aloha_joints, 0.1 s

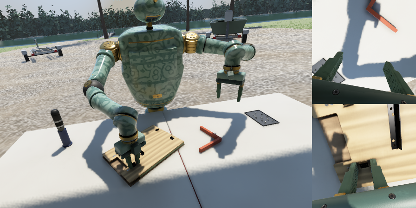R joints 74 19 -70 58 97 -105 -146, 606 -177 34, -1 -2 -100, -56 83 -1, 25. L joints 76 60 -62 115 127 -126 -131, 450 299 183, 0 0 -100, -73 -69 0, 81. Torso joints 280. Base. Camera 1126 -124 534, -89 10 -44, 15 98 -9
[1.321, 1.055, -1.075, 2.006, 2.218, -2.207, -2.283, 0.74, 1.294, 0.336, -1.223, 1.011, 1.688, -1.828, -2.548, 0.23, 0.280, 0.000, 0.000, 0.000]

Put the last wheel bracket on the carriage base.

[1.313, 1.084, -1.063, 1.994, 2.216, -2.197, -2.293, 0.77, 1.300, 0.343, -1.220, 1.024, 1.702, -1.842, -2.538, 0.23, 0.280, 0.000, 0.000, 0.000]
